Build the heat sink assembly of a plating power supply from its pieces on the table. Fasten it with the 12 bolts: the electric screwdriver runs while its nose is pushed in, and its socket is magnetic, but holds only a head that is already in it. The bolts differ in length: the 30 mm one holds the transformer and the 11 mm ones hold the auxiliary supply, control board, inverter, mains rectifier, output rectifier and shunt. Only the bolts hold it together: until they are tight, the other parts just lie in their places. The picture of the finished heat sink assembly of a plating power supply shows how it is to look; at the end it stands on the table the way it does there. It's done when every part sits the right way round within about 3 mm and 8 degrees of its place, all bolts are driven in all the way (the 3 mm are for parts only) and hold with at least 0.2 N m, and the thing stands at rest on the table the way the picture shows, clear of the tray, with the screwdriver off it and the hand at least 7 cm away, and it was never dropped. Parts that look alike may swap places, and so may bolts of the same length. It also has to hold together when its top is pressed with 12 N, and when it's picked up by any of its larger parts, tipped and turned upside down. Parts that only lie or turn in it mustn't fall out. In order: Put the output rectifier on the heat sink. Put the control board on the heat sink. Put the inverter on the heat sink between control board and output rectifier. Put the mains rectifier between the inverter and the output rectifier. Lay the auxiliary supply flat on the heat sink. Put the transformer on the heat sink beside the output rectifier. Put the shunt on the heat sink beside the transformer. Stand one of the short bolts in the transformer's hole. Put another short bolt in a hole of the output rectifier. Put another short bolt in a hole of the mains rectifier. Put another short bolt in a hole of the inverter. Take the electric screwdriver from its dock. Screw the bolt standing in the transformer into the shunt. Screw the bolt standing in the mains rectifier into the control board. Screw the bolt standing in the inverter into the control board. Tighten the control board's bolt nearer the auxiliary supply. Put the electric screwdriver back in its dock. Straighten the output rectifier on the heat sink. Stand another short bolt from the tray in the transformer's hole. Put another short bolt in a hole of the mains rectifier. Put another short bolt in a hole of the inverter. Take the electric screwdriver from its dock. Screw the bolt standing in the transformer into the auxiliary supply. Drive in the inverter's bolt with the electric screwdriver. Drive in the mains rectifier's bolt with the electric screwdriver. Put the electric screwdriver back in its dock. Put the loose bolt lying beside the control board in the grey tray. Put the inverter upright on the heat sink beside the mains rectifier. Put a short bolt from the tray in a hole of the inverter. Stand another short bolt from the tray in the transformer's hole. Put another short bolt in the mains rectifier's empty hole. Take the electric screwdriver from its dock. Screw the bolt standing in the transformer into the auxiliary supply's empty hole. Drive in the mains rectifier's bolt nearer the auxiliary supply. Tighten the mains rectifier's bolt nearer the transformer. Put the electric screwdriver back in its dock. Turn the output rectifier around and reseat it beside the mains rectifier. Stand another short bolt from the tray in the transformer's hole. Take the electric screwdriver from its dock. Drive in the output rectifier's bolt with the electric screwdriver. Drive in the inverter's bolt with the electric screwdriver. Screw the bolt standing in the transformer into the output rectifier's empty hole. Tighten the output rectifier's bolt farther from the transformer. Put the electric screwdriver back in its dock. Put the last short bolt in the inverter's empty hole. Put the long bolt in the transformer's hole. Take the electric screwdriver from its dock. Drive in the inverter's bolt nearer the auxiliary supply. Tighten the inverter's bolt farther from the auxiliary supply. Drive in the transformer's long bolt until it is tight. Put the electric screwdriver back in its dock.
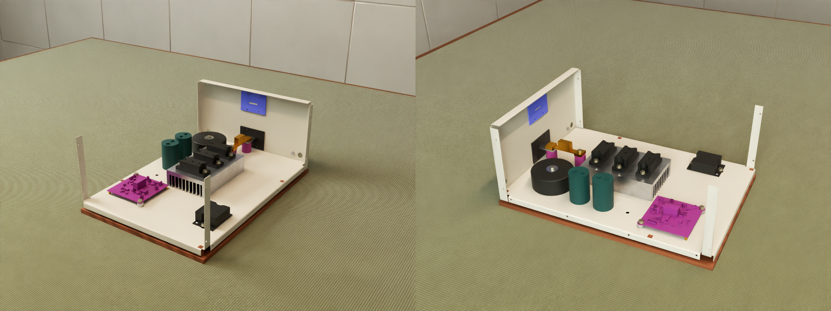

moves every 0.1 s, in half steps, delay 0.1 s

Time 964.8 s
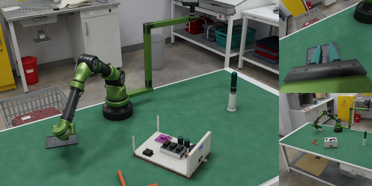C527 R401708571481550584598503520024e440626572

R461536511511494499500
R482530505
R496520501500498500500
Re491504502
